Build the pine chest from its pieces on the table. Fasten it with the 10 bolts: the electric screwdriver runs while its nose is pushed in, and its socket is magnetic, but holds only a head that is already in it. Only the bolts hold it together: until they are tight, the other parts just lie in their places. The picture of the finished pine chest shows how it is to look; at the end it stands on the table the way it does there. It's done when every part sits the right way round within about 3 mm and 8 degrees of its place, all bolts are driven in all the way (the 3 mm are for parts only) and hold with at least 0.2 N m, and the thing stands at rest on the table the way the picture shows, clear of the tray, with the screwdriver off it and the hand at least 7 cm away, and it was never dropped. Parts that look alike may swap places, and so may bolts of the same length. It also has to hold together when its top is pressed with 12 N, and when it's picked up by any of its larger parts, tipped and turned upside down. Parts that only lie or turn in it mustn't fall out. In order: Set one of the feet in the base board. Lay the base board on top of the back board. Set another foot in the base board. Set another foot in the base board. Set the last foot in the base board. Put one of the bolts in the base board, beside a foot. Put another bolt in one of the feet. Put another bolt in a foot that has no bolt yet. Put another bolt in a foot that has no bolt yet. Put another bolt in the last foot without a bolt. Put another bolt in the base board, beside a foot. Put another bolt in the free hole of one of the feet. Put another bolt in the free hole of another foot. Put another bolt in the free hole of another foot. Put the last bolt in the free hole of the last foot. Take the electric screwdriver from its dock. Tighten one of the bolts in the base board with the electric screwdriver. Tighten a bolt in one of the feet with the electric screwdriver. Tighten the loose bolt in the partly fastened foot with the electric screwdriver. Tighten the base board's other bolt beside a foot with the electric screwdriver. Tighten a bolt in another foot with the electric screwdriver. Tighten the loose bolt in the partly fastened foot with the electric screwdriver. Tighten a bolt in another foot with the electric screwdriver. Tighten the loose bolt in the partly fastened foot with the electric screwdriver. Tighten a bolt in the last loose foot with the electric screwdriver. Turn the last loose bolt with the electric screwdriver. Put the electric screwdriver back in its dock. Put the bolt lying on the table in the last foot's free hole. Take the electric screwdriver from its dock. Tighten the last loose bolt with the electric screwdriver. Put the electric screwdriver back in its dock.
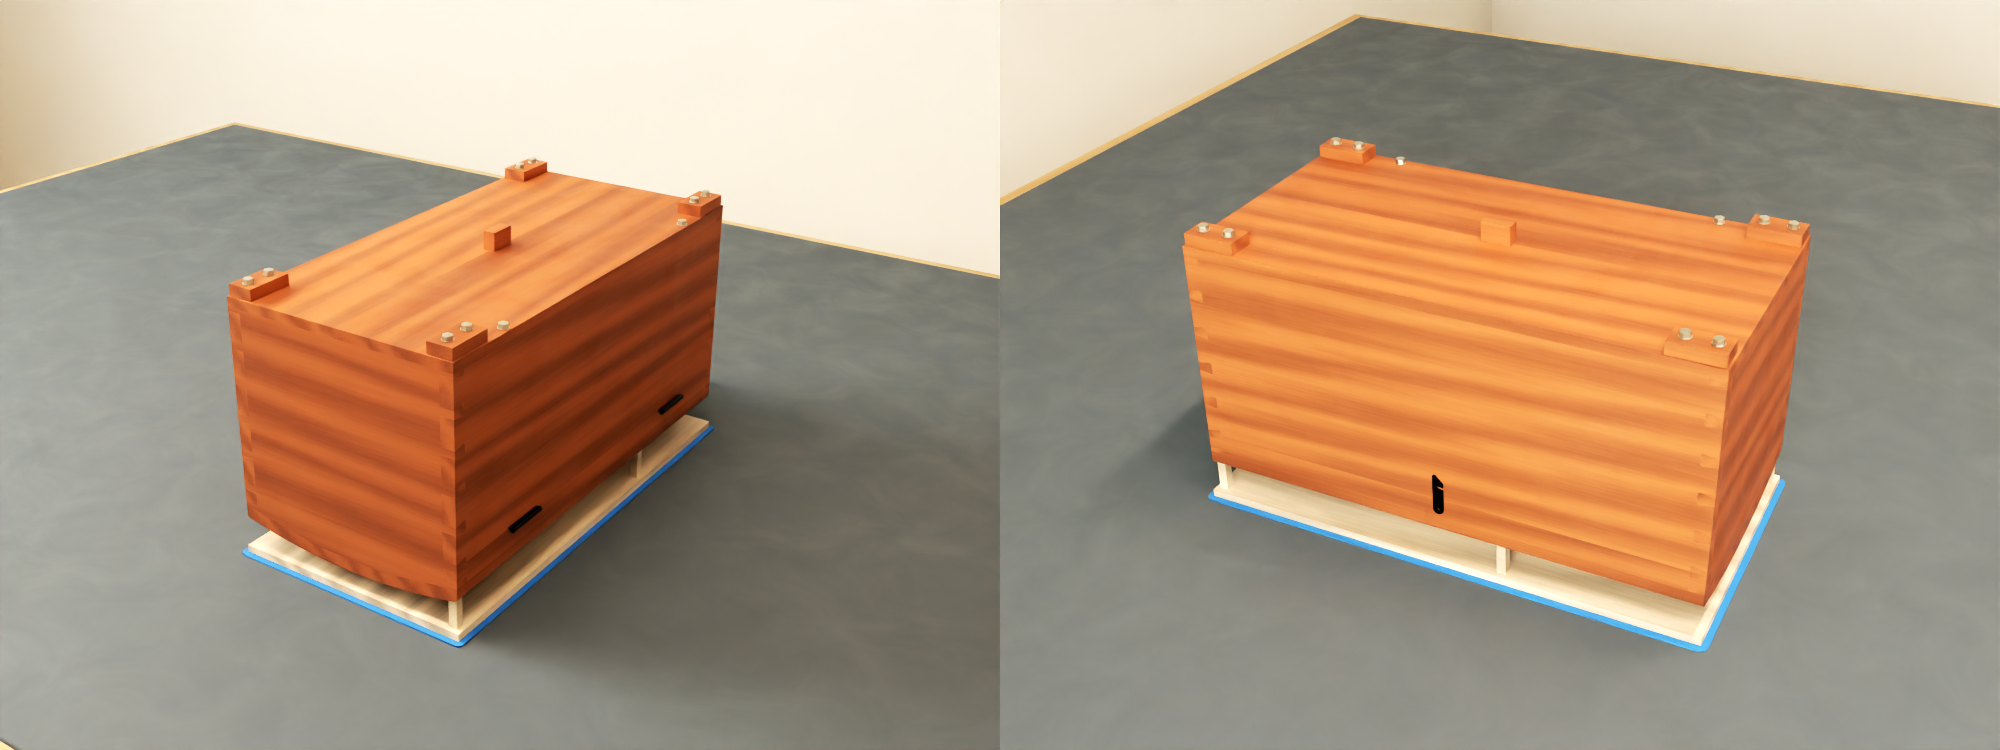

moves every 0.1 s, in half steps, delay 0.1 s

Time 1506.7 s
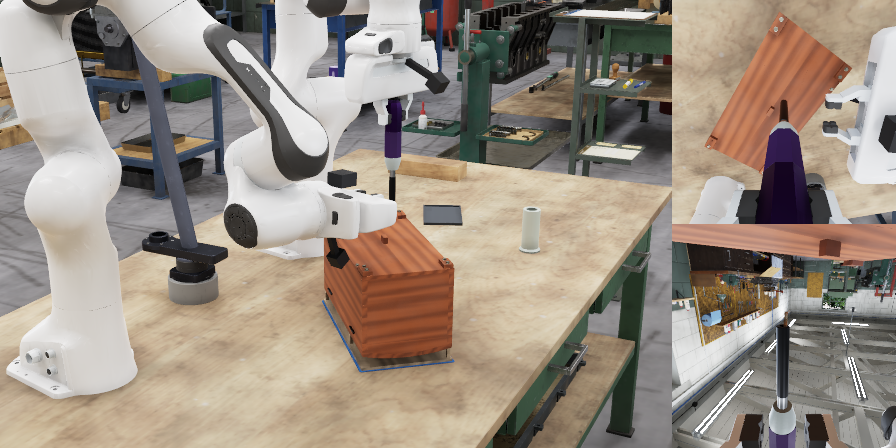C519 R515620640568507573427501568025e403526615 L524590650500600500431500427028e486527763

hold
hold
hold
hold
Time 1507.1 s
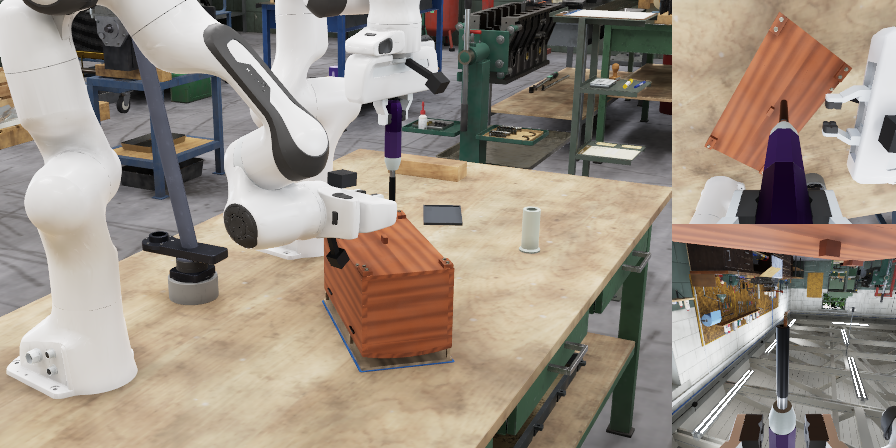C519 R515620640568507573427501568025e403526615 L524590650500600500431500427028e486527763

hold
hold
hold
hold
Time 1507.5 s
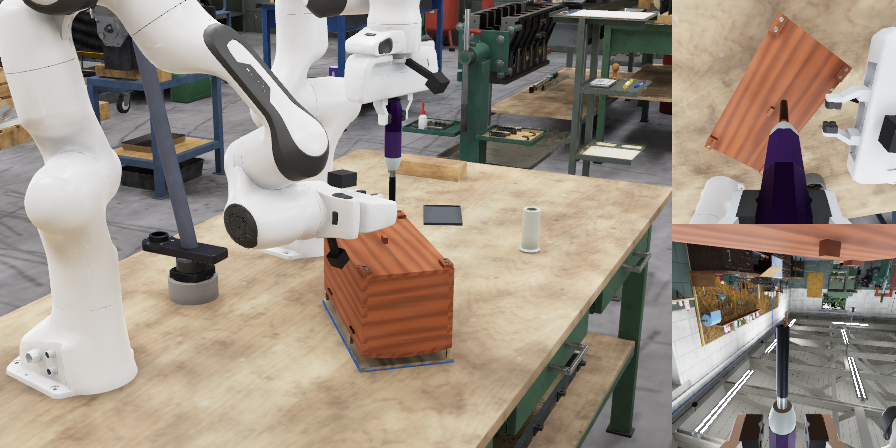C519 R515620640568507573427501568025e404526615 L524590650500600500431500427028e486527763

hold
hold
hold
hold
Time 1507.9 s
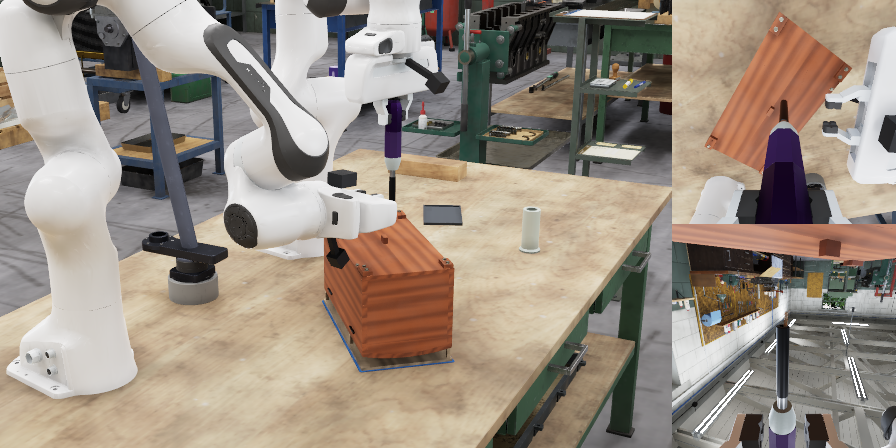C519 R515620640568507573427501568025e404526615 L524590650500600500431500427028e486527763

hold
hold
hold
hold
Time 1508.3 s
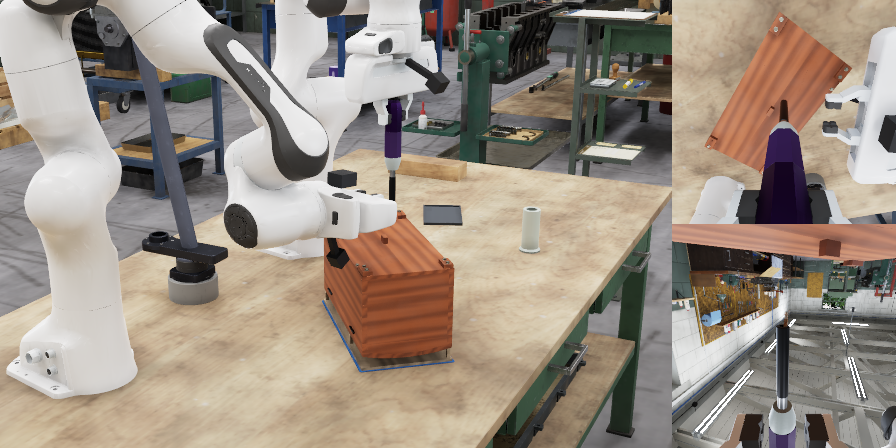C519 R515620640568507573427501568025e404526615 L524590650500600500431500427028e486527763

hold
hold
hold
hold
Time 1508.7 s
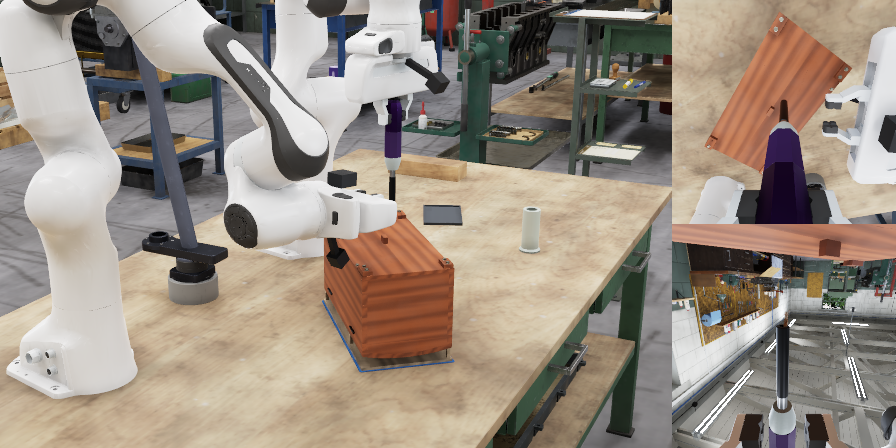C519 R515620640568507573427501568025e404526615 L524590650500600500431500427028e486527763

hold
hold
hold
hold
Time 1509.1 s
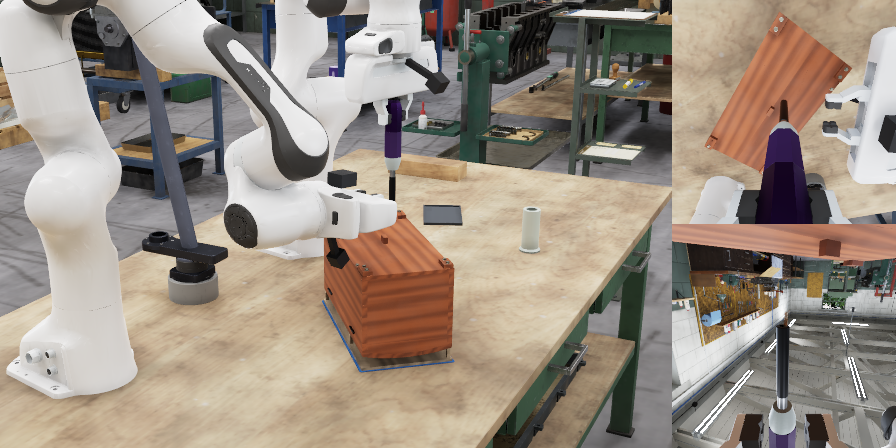C519 R515620640568507573427501568025e404526615 L524590650500600500431500427028e486527763

hold
hold
hold
hold
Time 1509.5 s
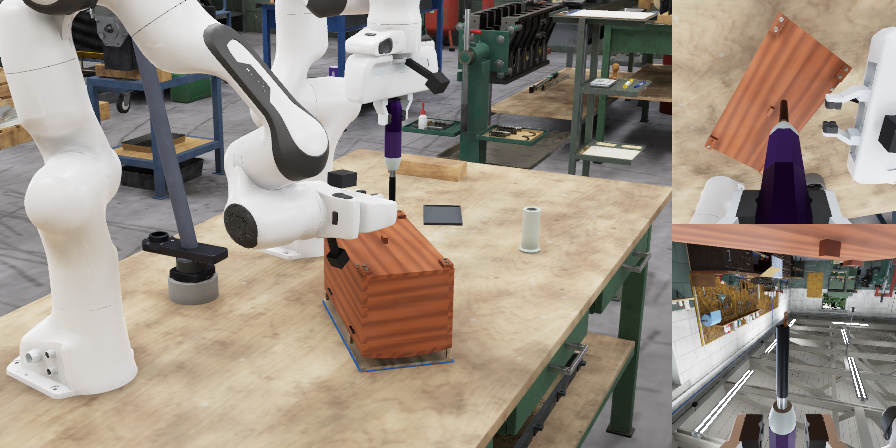C519 R515620640568507573427501568025e404526615 L524590650500600500431500427028e486527763

hold
hold
hold
hold
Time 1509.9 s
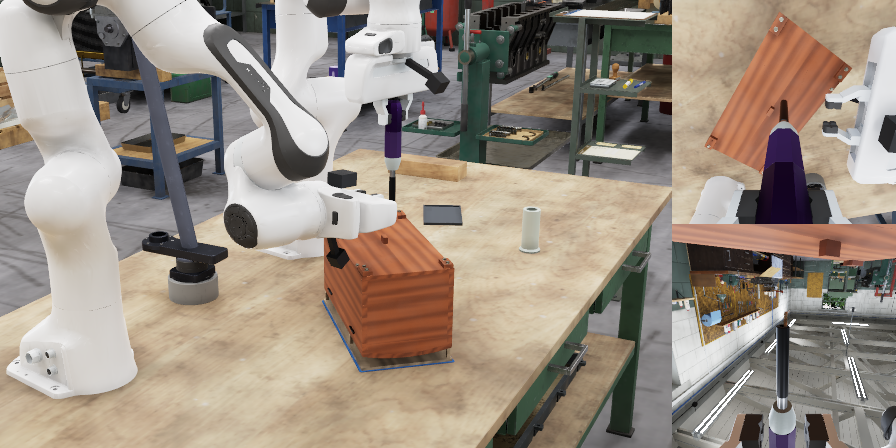C519 R515620640568507573427501568025e404526615 L524590650500600500431500427028e486527763

hold
hold
hold
hold
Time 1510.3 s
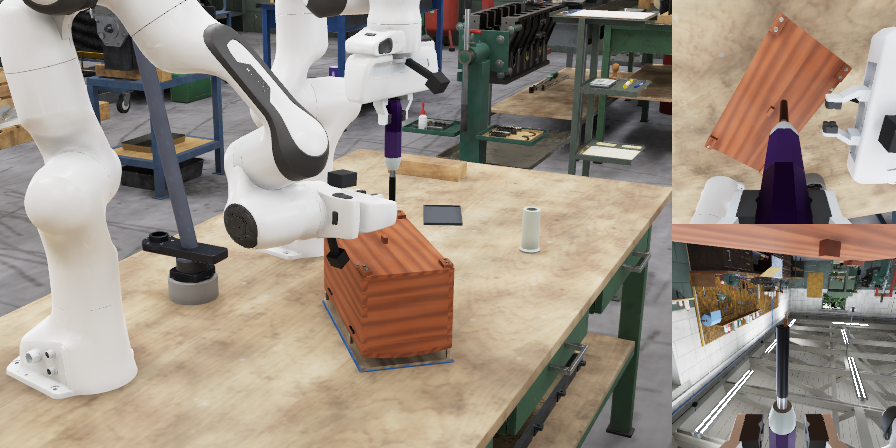C519 R515620640568507573427501568025e404526615 L524590650500600500431500427028e486527763

hold
hold
hold
hold
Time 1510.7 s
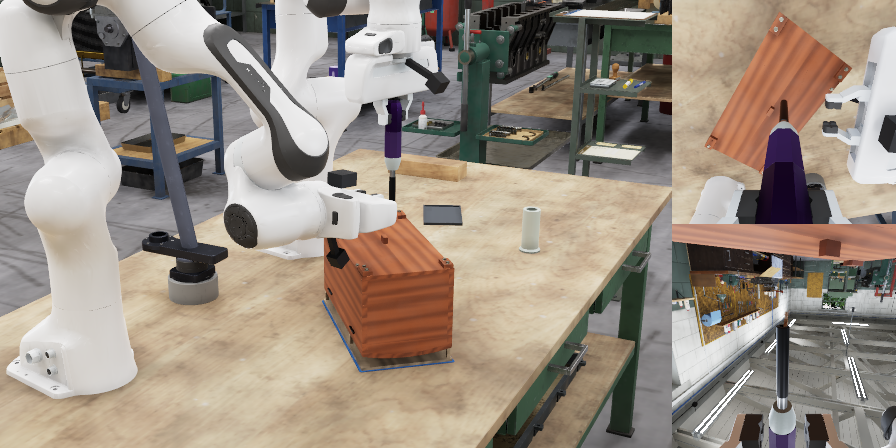C519 R515620640568507573427501568025e404526615 L524590650500600500431500427028e486527763

hold
hold
hold
hold
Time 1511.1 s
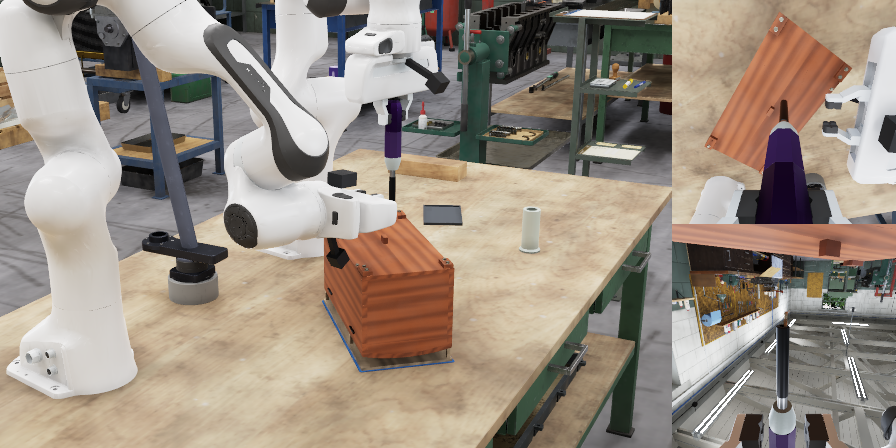C519 R515620640568507573427501568025e404526615 L524590650500600500431500427028e486527763

hold
hold
hold
hold
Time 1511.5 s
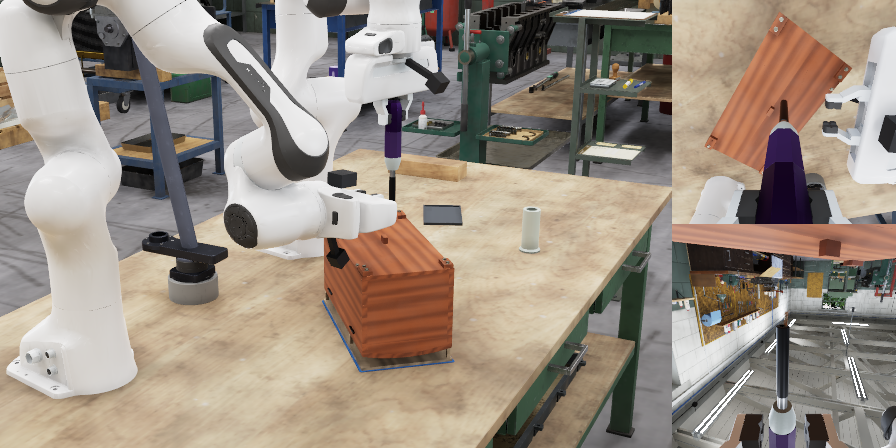C519 R515620640568507573427501568025e404526615 L524590650500600500431500427028e486527763

hold
hold
hold
hold
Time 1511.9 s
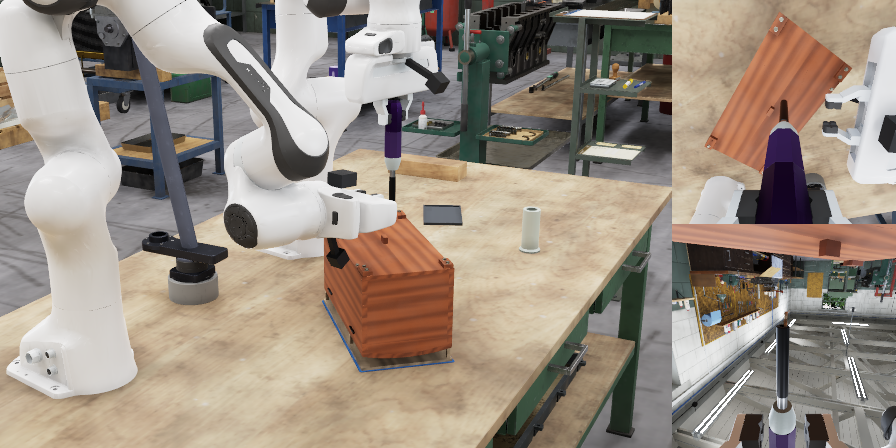C519 R515620640568507573427501568025e404526615 L524590650500600500431500427028e486527763

hold
hold
hold
hold
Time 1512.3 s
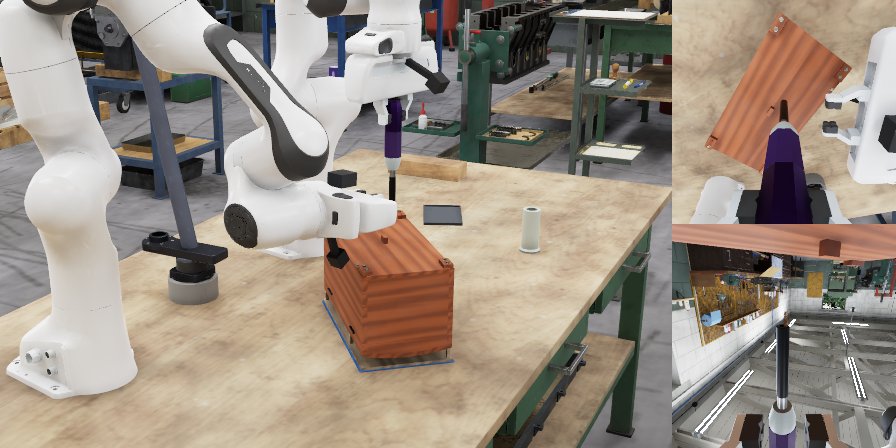C519 R515620640568507573427501568025e404526615 L524590650500600500431500427028e486527763

hold
hold
hold
hold
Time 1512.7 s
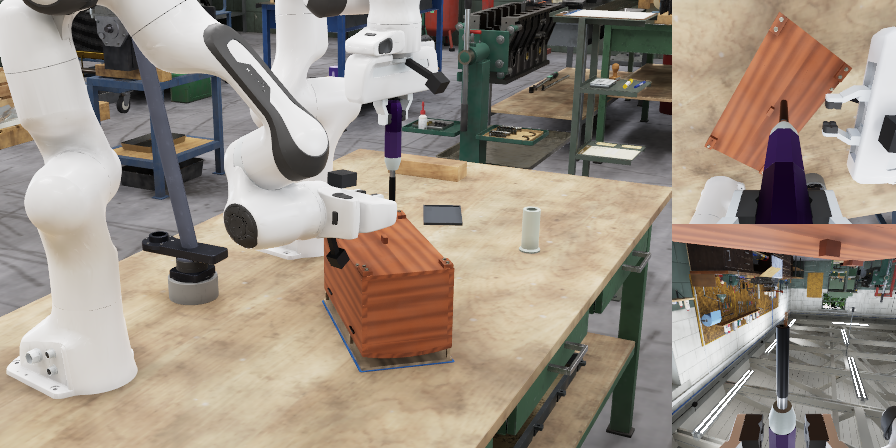C519 R515620640568507573427501568025e404526615 L524590650500600500431500427028e486527763

hold
hold
hold
hold
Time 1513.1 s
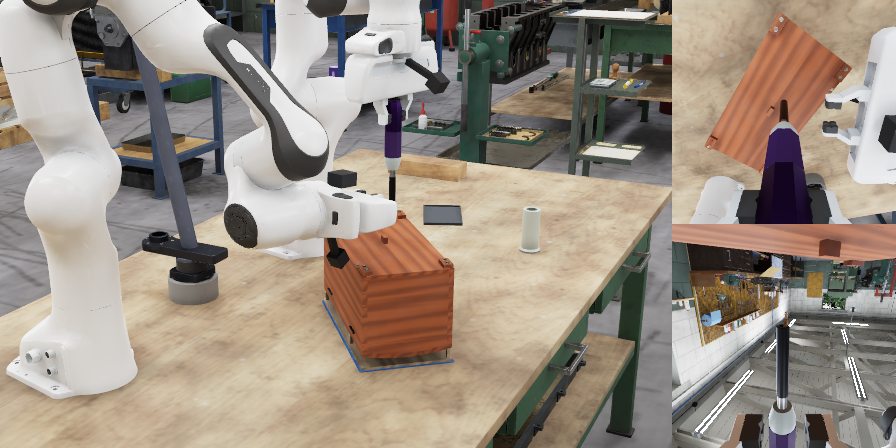C519 R515620640568507573427501568025e404526615 L524590650500600500431500427028e486527763

hold
hold
hold
hold
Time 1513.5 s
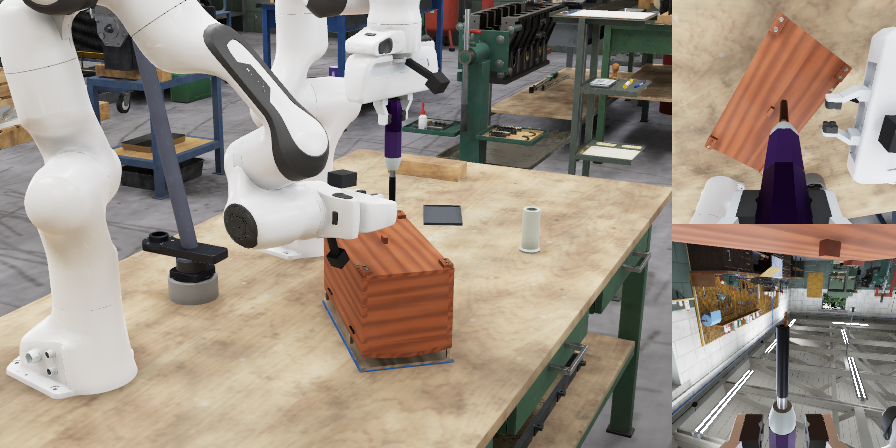C519 R515620640568507573427501568025e404526615 L524590650500600500431500427028e486527763

hold
hold
hold
hold
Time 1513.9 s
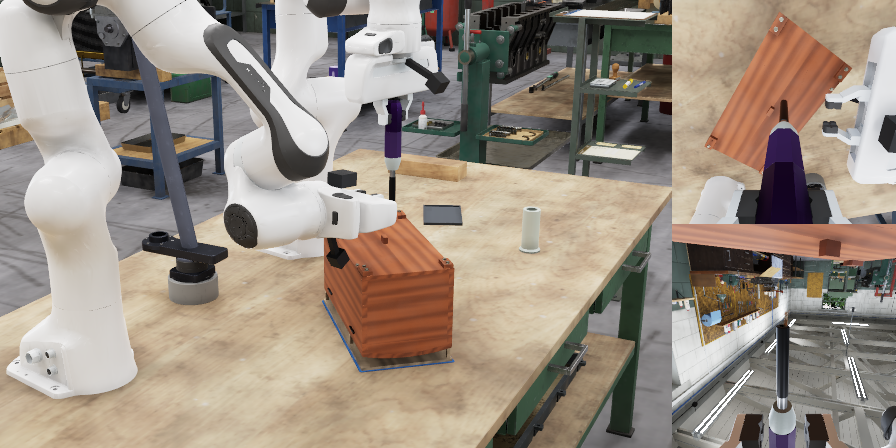C519 R515620640568507573427501568025e404526615 L524590650500600500431500427028e486527763

hold
hold
hold
hold
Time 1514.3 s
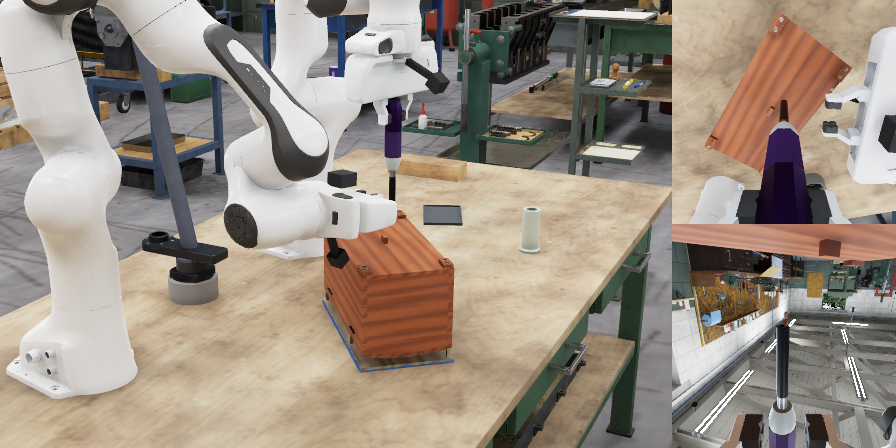C519 R515620640568507573427501568025e404526615 L524590650500600500431500427028e486527763

hold
hold
hold
hold
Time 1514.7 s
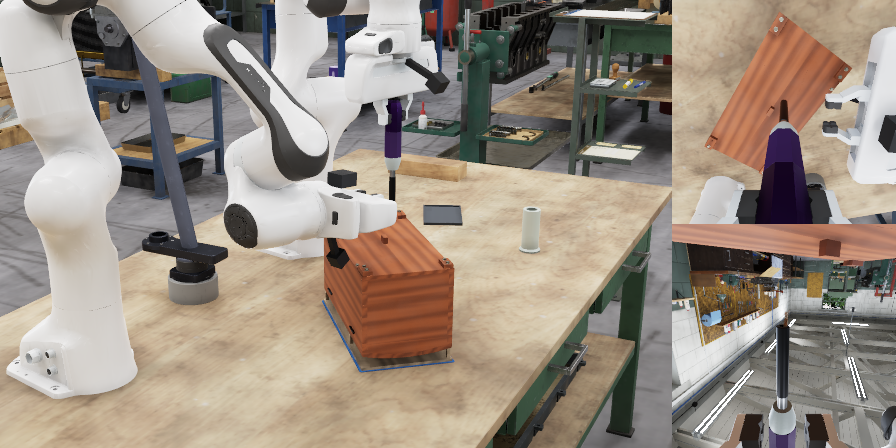C519 R515620640568507573427501568025e404526615 L524590650500600500431500427028e486527763

hold
hold
hold
hold
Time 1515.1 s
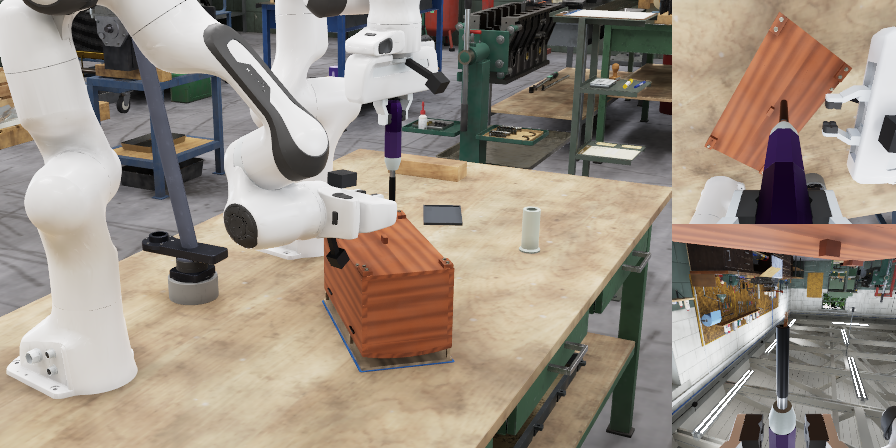C519 R515620640568507573427501568025e404526615 L524590650500600500431500427028e486527763

hold
hold
hold
hold
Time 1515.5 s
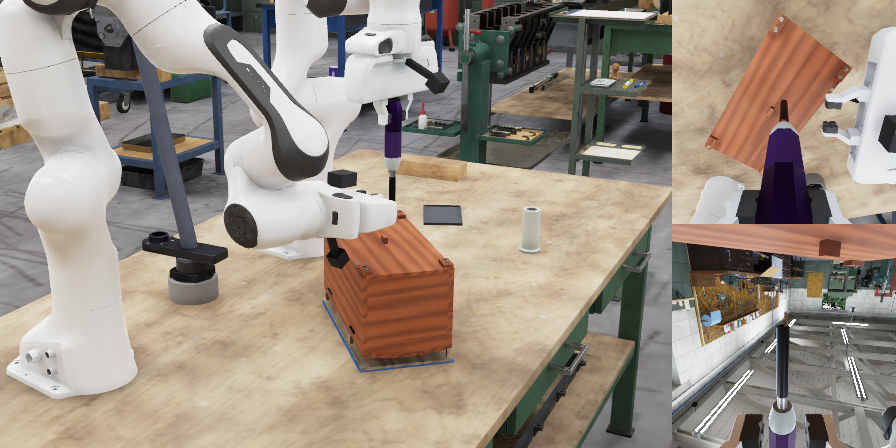C519 R515620640568507573427501568025e404526615 L524590650500600500431500427028e486527763

hold
hold
hold
hold
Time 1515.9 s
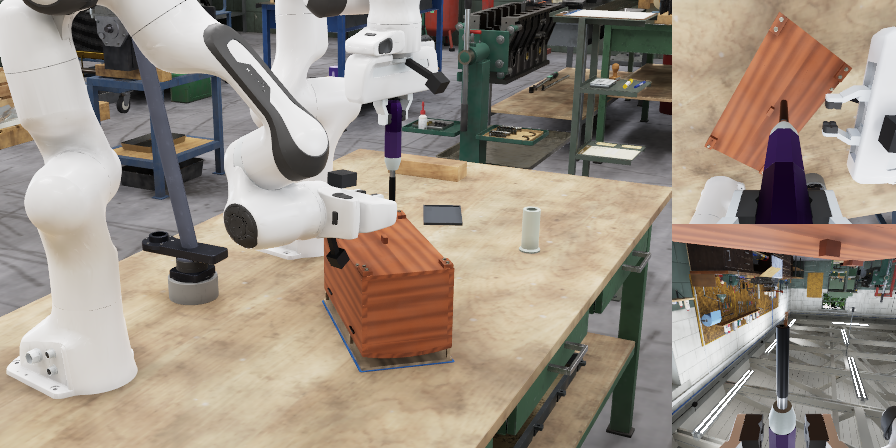C519 R515620640568507573427501568025e404526615 L524590650500600500431500427028e486527763

hold
hold
hold
hold
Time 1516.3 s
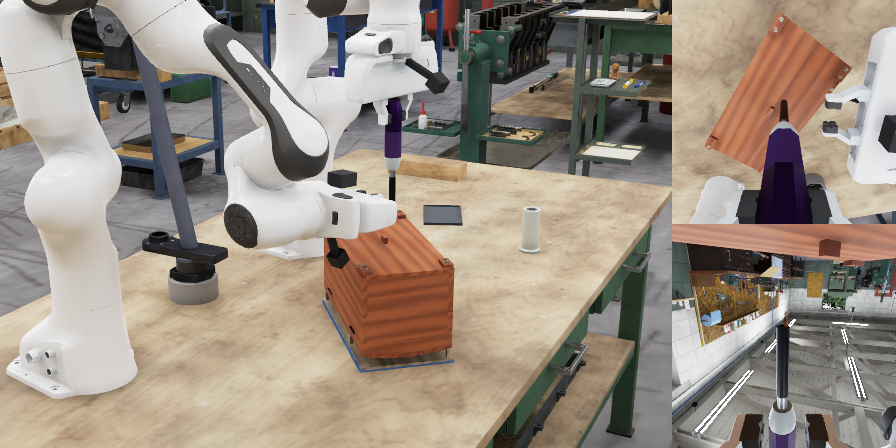C519 R515620640568507573427501568025e404526615 L524590650500600500431500427028e486527763

hold
hold
hold
hold
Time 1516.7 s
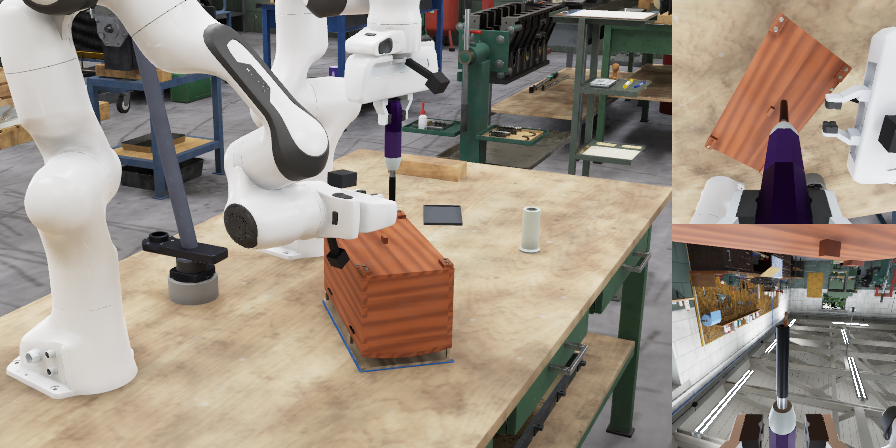C519 R515620640568507573427501568025e404526615 L524590650500600500431500427028e486527763

hold
hold
hold
hold
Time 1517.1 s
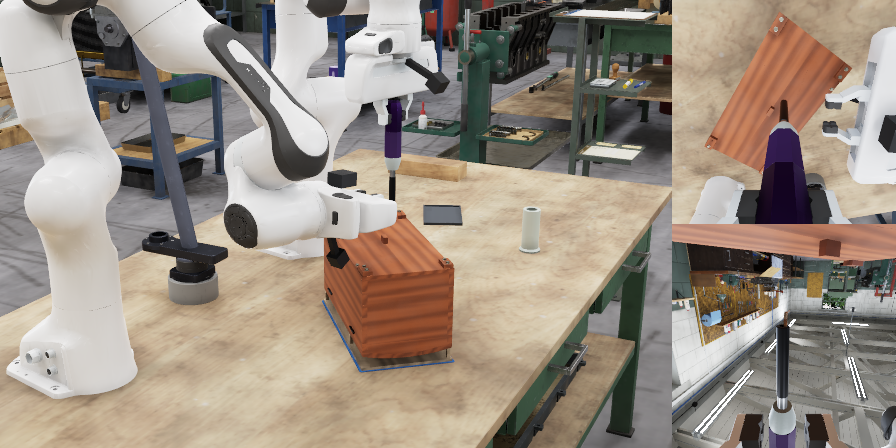C519 R515620640568507573427501568025e404526615 L524590650500600500431500427028e486527763

hold
hold
hold
hold
